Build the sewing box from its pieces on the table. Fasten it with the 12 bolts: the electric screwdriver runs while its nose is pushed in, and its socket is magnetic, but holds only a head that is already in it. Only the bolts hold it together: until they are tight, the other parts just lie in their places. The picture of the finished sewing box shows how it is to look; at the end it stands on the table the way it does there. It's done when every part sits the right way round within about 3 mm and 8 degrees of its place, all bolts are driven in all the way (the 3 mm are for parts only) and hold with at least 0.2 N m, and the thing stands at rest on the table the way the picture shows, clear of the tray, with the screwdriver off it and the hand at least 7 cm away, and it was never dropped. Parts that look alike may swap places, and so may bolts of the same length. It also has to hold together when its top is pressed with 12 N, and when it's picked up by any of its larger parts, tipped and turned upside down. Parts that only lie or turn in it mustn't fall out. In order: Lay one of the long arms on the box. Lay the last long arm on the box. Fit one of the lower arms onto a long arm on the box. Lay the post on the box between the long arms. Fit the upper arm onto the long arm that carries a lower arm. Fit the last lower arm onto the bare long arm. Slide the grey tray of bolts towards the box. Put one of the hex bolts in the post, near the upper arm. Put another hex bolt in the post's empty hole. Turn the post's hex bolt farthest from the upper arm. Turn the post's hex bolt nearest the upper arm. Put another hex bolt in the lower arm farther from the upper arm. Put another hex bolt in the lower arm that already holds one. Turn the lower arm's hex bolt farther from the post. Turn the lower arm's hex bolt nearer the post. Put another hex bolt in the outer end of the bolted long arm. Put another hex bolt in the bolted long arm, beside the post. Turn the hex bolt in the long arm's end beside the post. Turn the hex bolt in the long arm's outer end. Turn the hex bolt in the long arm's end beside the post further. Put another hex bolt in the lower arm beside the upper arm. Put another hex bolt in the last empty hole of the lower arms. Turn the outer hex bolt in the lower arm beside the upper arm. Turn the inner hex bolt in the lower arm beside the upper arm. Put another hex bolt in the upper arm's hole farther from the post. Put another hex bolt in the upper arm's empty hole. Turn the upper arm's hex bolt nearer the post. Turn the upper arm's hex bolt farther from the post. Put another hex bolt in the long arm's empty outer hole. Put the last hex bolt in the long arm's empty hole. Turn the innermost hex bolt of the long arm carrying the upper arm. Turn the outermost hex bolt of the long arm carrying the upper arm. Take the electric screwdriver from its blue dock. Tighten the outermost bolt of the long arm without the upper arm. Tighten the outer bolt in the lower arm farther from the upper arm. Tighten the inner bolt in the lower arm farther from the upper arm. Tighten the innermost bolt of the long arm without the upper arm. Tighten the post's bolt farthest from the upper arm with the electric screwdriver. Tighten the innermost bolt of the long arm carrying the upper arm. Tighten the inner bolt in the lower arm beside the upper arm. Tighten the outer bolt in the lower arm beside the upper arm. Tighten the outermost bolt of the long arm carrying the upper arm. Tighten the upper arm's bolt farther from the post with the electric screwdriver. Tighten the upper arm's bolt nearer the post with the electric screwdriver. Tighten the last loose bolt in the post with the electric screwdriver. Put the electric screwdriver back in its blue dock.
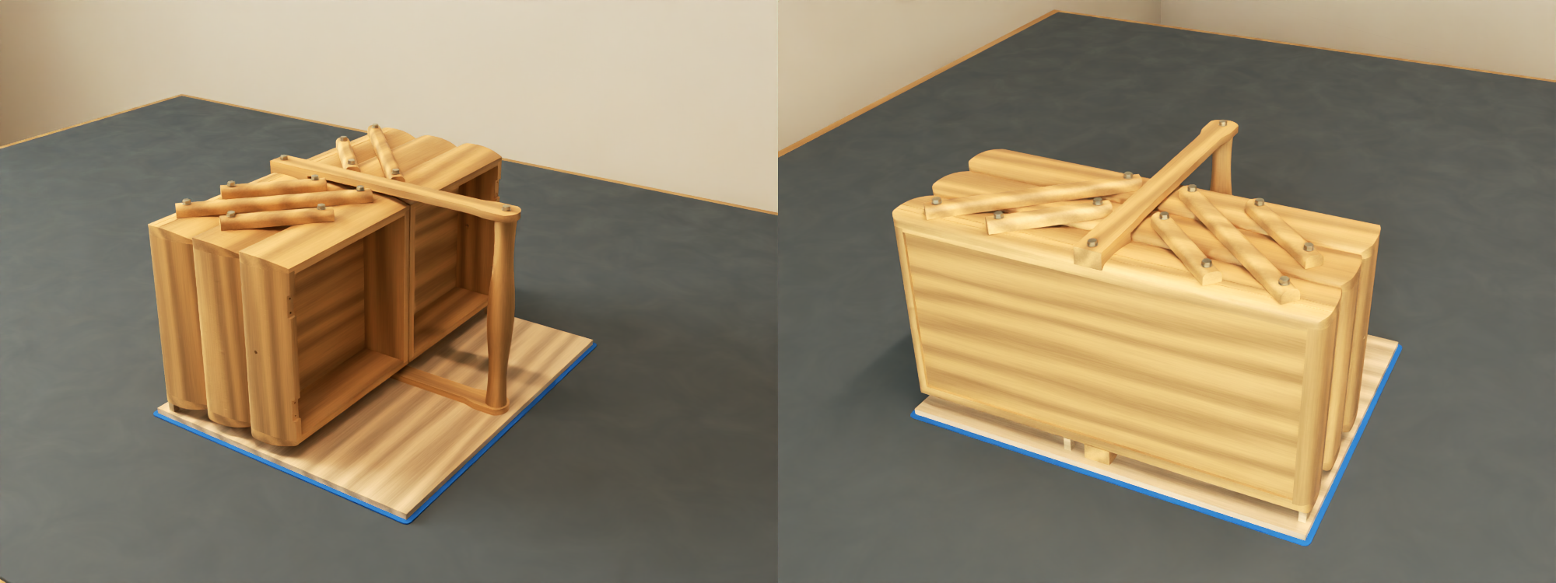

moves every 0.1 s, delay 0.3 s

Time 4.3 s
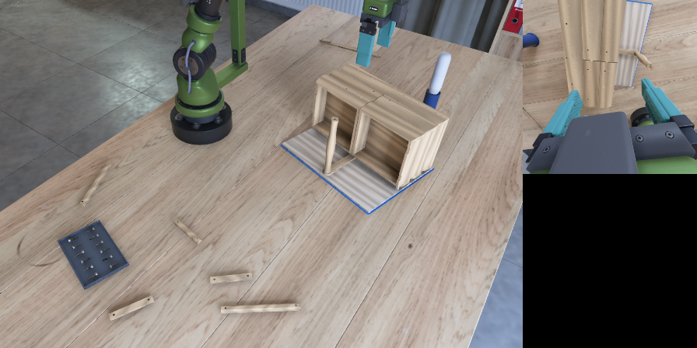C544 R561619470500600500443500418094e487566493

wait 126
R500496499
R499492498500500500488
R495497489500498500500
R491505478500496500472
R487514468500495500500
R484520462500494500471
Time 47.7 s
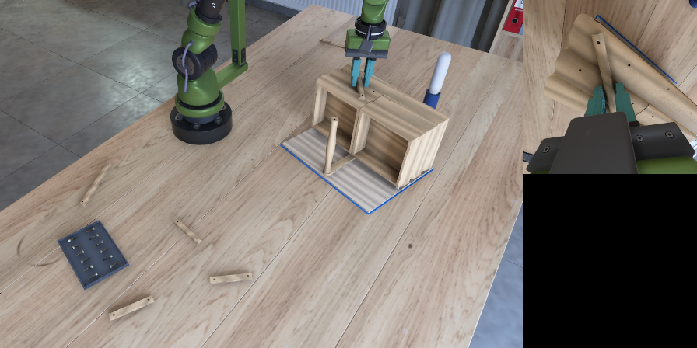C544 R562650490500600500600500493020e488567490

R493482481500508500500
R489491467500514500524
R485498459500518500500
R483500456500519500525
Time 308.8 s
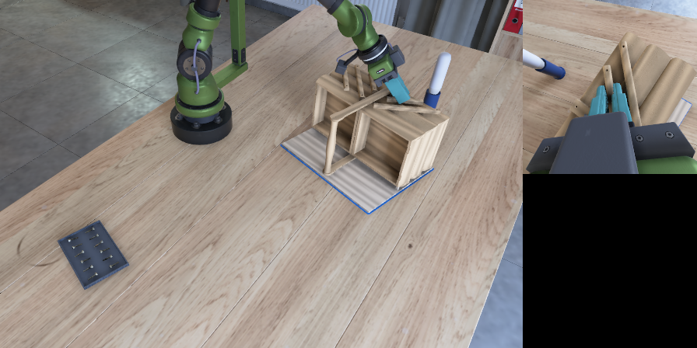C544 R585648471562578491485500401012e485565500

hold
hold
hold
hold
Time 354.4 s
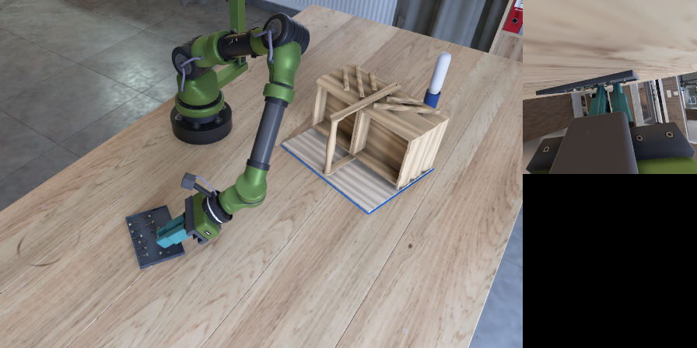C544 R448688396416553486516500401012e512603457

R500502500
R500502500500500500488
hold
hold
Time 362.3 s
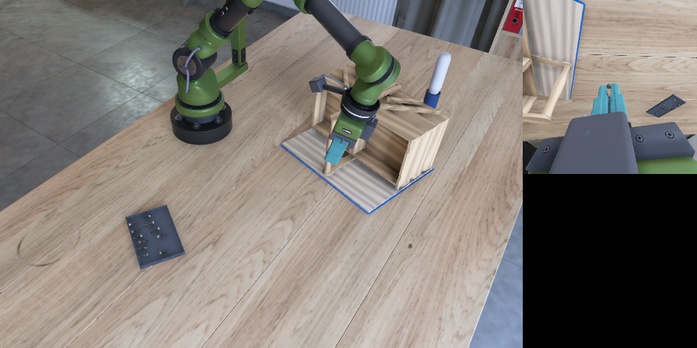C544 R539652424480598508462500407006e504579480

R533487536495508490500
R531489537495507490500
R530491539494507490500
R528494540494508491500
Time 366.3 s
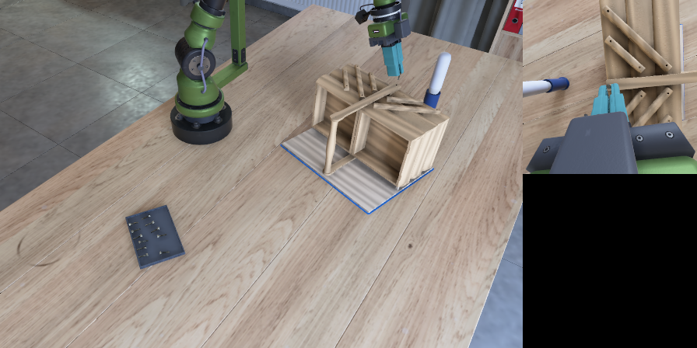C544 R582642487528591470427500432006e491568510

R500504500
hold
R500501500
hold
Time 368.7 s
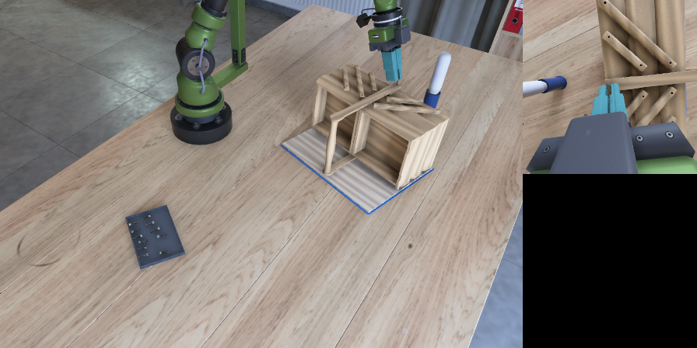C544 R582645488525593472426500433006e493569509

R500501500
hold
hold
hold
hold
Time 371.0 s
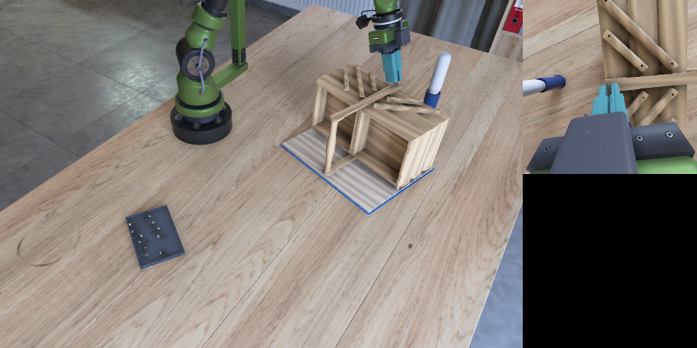C544 R582646487525593473427500432006e494569509

R500502500
R500502500
hold
R499501500
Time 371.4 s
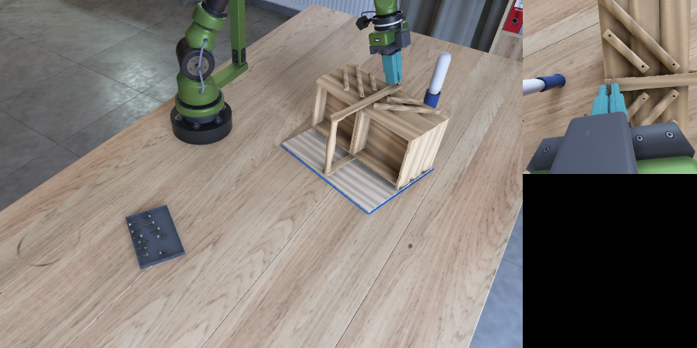C544 R582647487525593474427500431006e494570508

R499501500
hold
hold
hold
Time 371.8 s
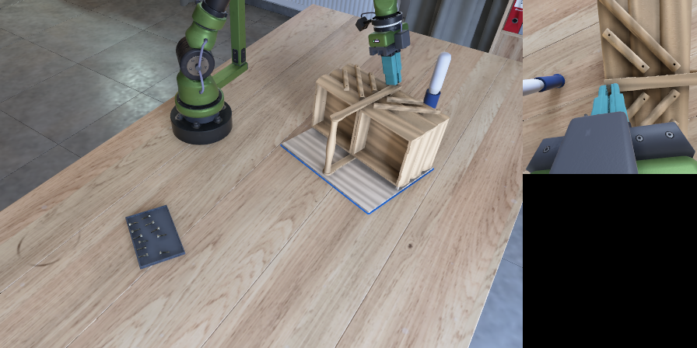C544 R582648487525593474427500431006e494570508

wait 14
R500500500500500500515
hold
R500500500500500500505
hold
hold
hold
hold
hold
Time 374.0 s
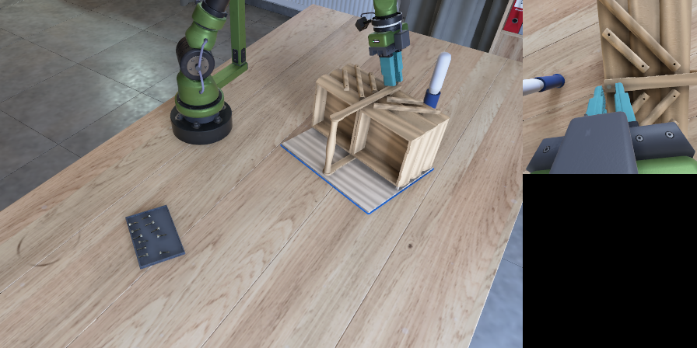C544 R582648487524593474427500431021e494570508

hold
hold
hold
hold
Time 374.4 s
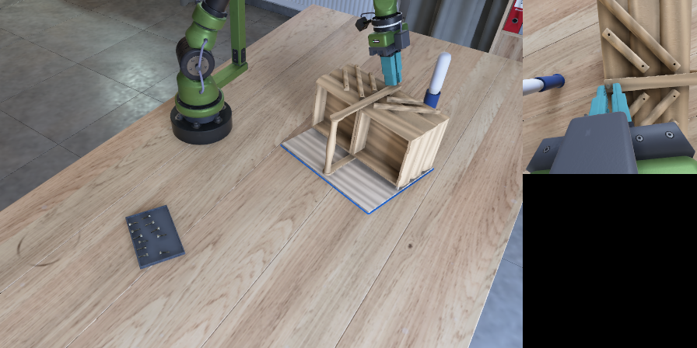C544 R582648487524593474427500431011e494570508

hold
hold
hold
hold
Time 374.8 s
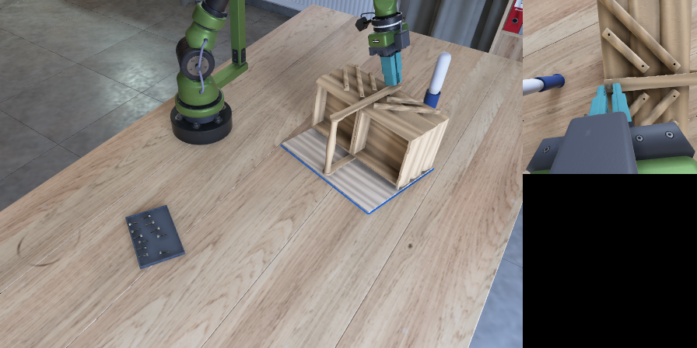C544 R582648487524593474427500431011e494570508

hold
hold
hold
hold
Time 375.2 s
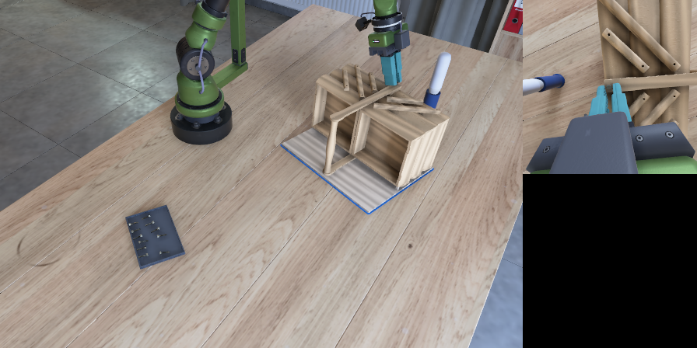C544 R582648487524593474427500431011e494570508

hold
hold
hold
hold
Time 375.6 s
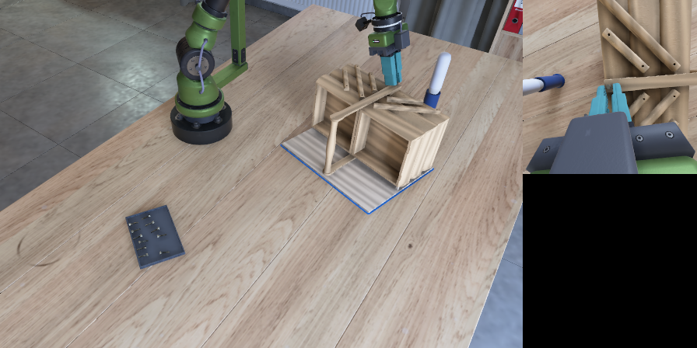C544 R582648487524593474427500431011e494570508

hold
hold
hold
hold
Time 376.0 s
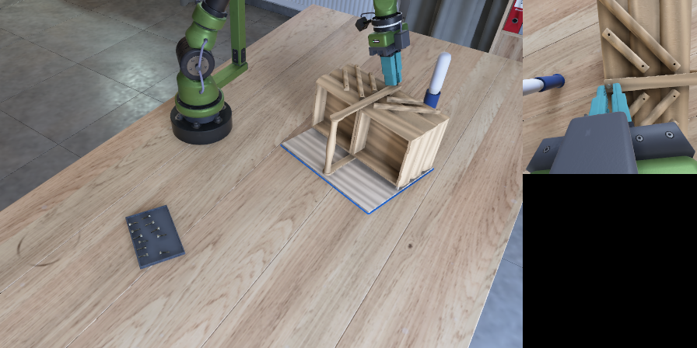C544 R582648487524593474427500431011e494570508

hold
hold
hold
hold
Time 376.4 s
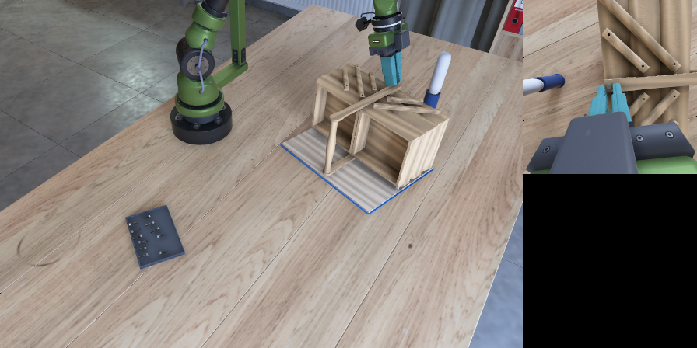C544 R582648487524593474427500431011e494570508

hold
hold
hold
hold
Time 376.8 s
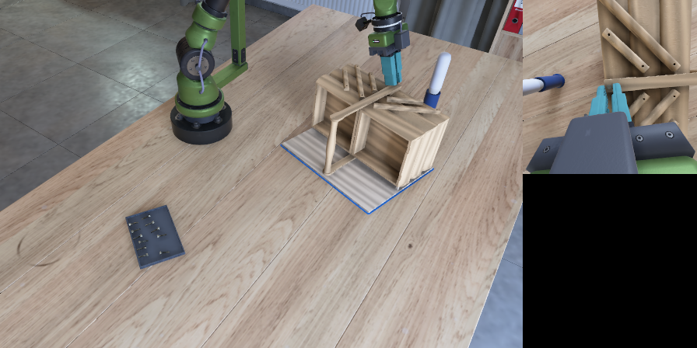C544 R582648487524593474427500431011e494570508

hold
hold
hold
hold
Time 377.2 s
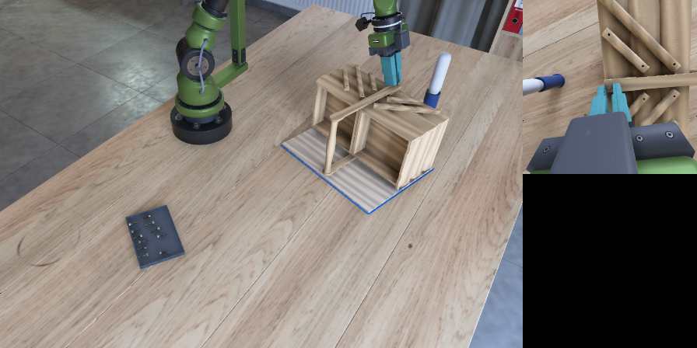C544 R582648487524593474427500431011e494570508

hold
hold
hold
hold
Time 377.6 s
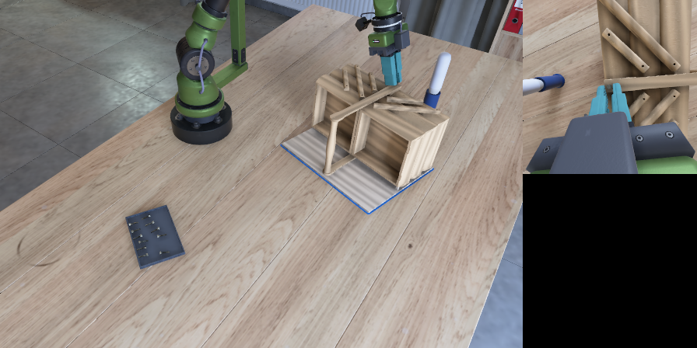C544 R582648487524593474427500431011e494570508

hold
hold
hold
hold
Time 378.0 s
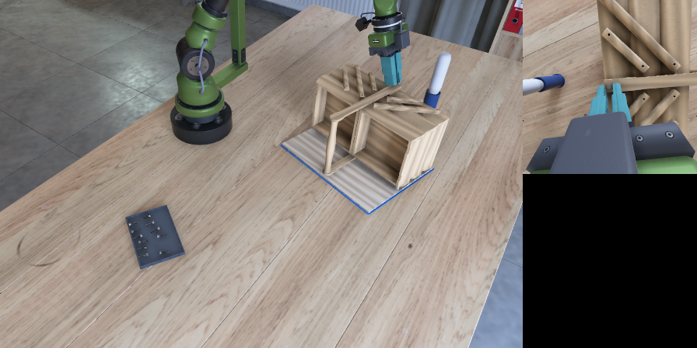C544 R582648487524593474427500431011e494570508

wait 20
R500499500
R500494501
R499488501
R497481499500499500500
R494479491501498502508
R488487476504495504500
R482497463506492506515
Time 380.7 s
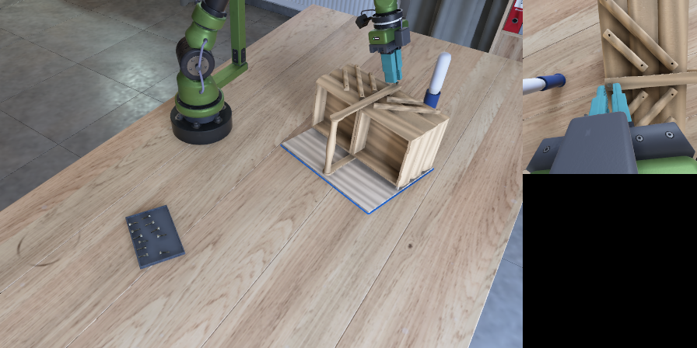C544 R582645488524593474427500431011e493569508

R480501456506491508500
R479502455506491508508
R477502455507491508500
R474502457506490509500
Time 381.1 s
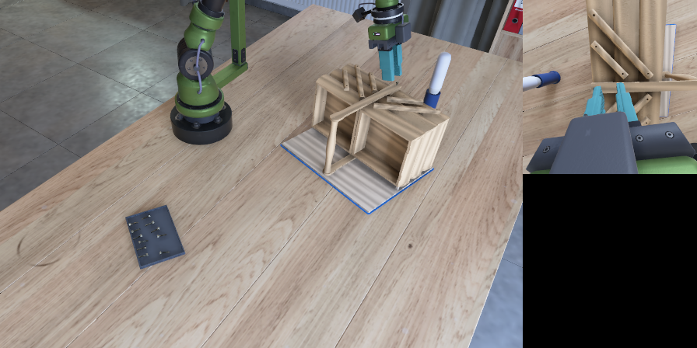C544 R577640478521596480433500426026e490567503

R472502459506490509500
R470501461506490509500
R468500461505490510500
R466502461504490510500
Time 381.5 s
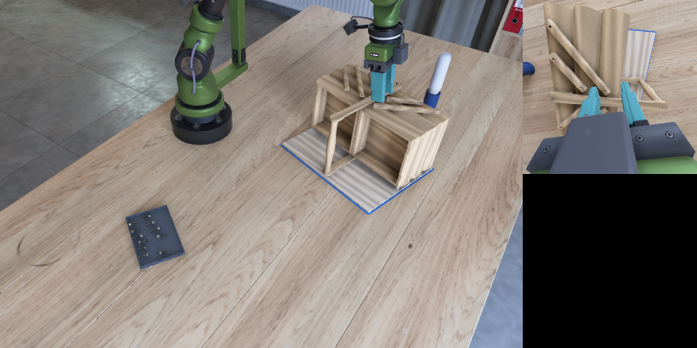C544 R567640459511599492443500418034e491568495

R465504463504490510500
R463507465504490510500
R460510466504490511500
R458512468503490511500
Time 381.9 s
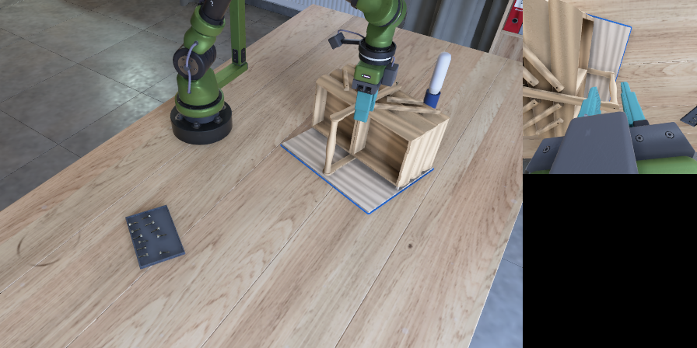C544 R553641443498600501456500410034e493570488

R458514470503491511500
R457517472503491511500
R456517474502490511500
R455517476502490511500
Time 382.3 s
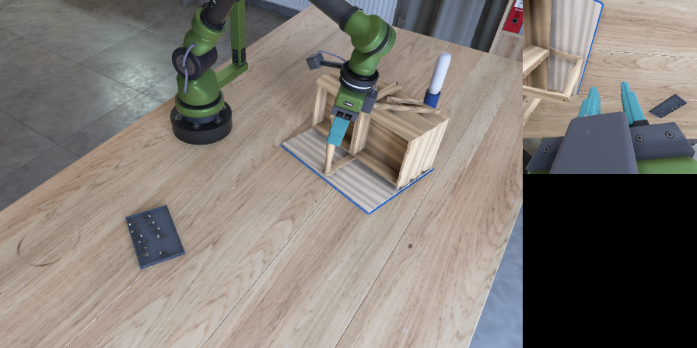C544 R537645428483598505470500405034e494572480

R454517479501490511500
R453517482501490511500
R452515485501490511500
R452515486500490511500
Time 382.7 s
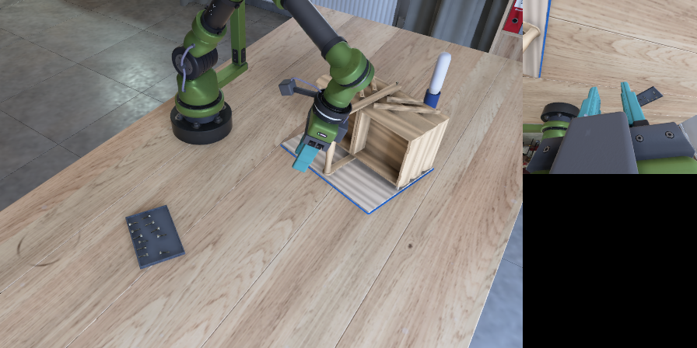C544 R518652417467594506483500401034e494574474

R452516489499490511500
R451518492499490512500
R450517494499490512500
R450516495499490512500
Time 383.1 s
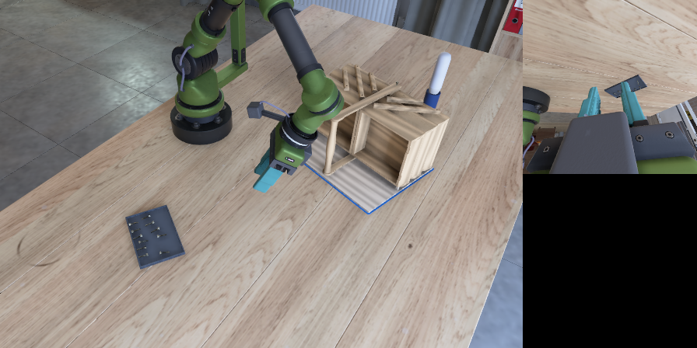C544 R497659410451587501498500400034e493575472

R452516496498489511500
R453516498497489511500
R454517500497489512500e509505499
R454518502497489512500
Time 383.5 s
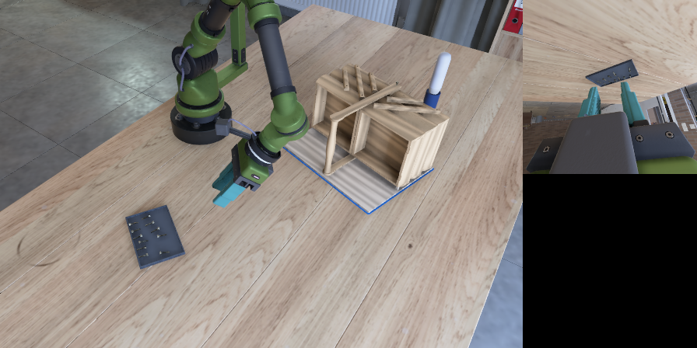C544 R476666407438578491514500401034e492575471

R454519505496490511500
R457518507496490510500
R464517507496491509500
R474515505497494507500
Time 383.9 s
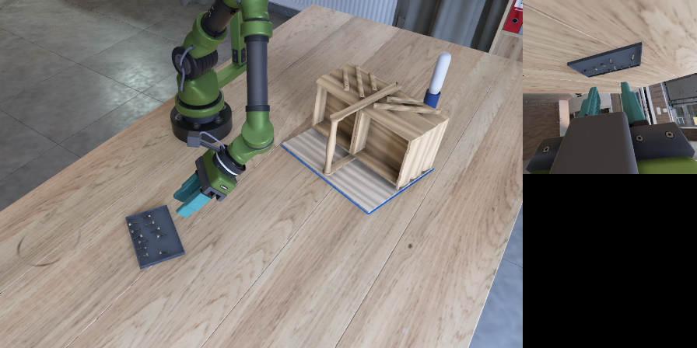C544 R456674407428565477530500405034e494577470

R486512502498497504500
R495510501
hold
R500502500
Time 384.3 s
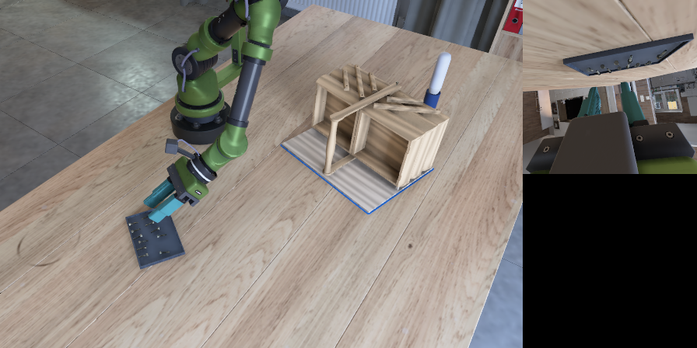C544 R440681409423554465541500409034e504585467

hold
hold
hold
hold
hold
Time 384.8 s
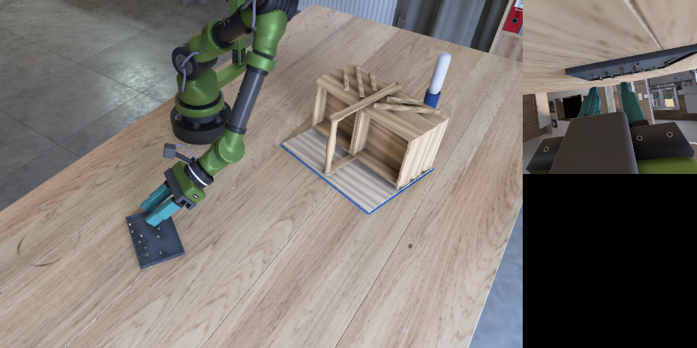C544 R439684409423553464542500409034e506588465

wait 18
R500500500500500500478
R500501500
R500502500
R500504500
R500504500
R500504500
R500503500
R499503500
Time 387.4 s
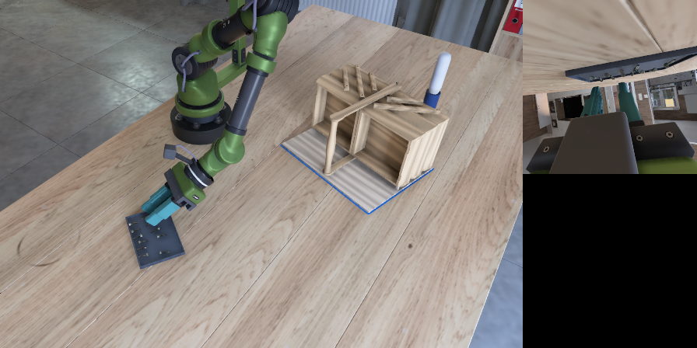C544 R439685409423553464542500409020e507589465

R499503500
R500503500
R500504501
R500504501
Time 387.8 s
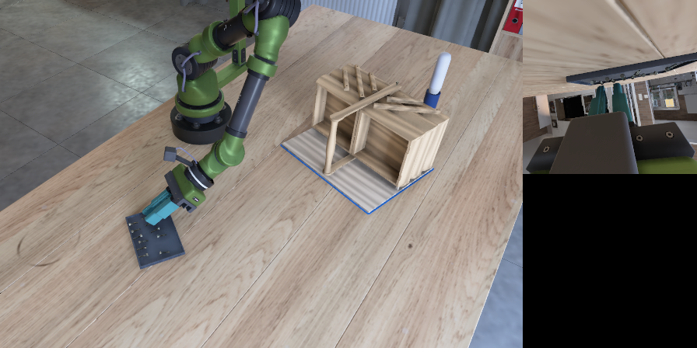C544 R438686409423553464542500409012e508590464

R500503500
R500503499
R500503500
hold
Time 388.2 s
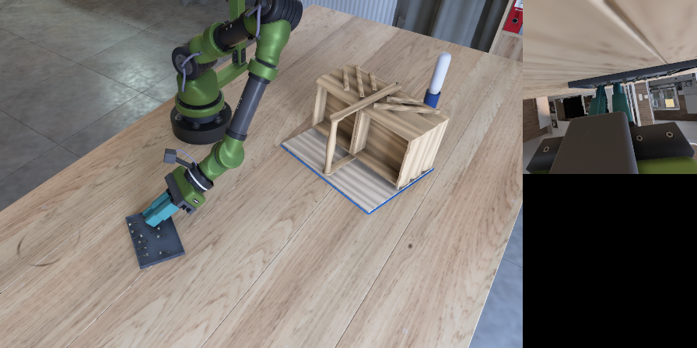C544 R438688410423553464542500409012e508592463

hold
R500501500500499500488
hold
hold
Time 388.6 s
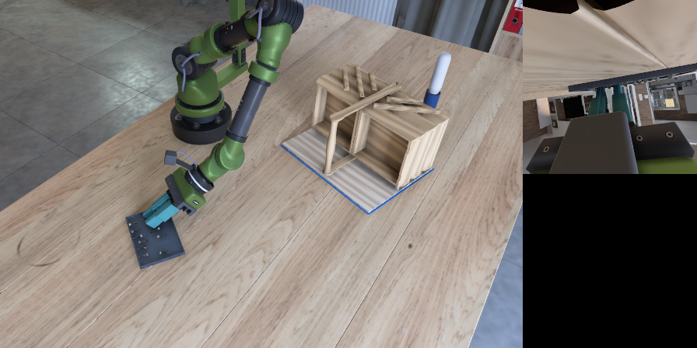C544 R438689410423553464542499409012e509593463

hold
hold
hold
hold
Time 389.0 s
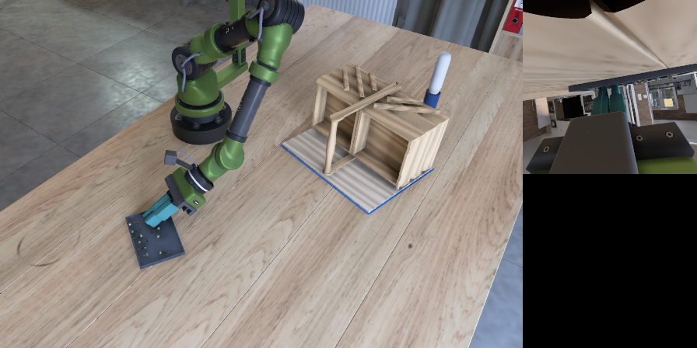C544 R438689410423552463543500410006e509593463

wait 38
R501500500
R501496500
R502488500501500499500
R506479500502500497500
R516474499503500494500
R530476499505499490500
R540479499507499487500
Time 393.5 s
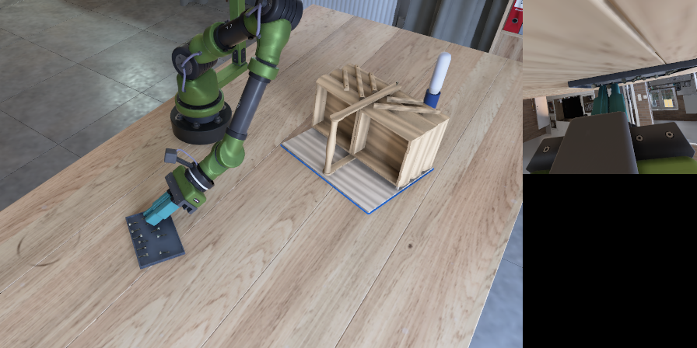C544 R439687410424553464543500410006e508590464

R545480500508499486500
R548480501508498485500
R549479502508498484500
R549479504508498484500
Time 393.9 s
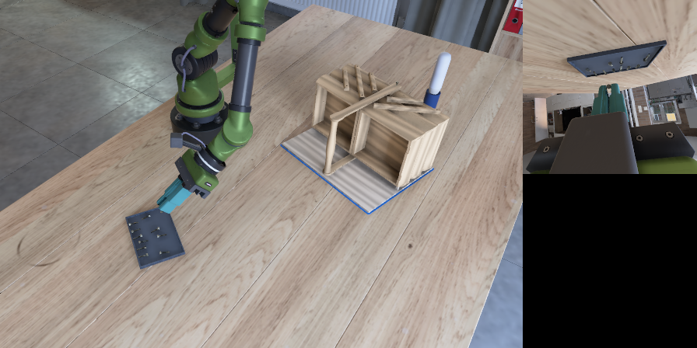C544 R450676409432566467544500410006e494575473

R549480507508498484500
R548480510509498485500
R547480512509498485500
R545479514509499484500
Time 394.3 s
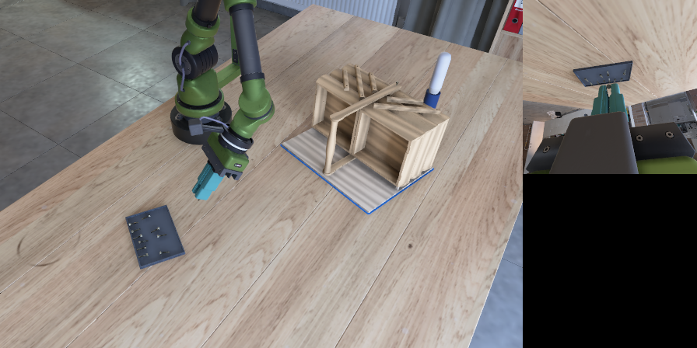C544 R471667411450583474546500411006e481567480

R544478516509499484500
R543478518509498485500
R542478520509498485500
R542477523509498485500
